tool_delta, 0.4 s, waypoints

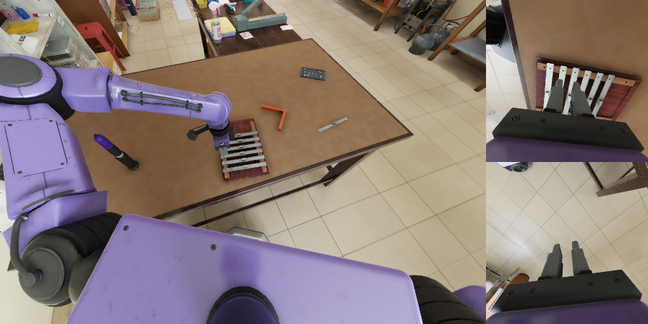R 779 389 118, 0 100 0, 21 0 98, 22. L -75 534 345, 0 100 0, -19 0 98, 19. Base. Camera 645, 0 88 48, 100 0 0

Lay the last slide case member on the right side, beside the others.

R531552499500500492500 L534501500500500492500 B500500565
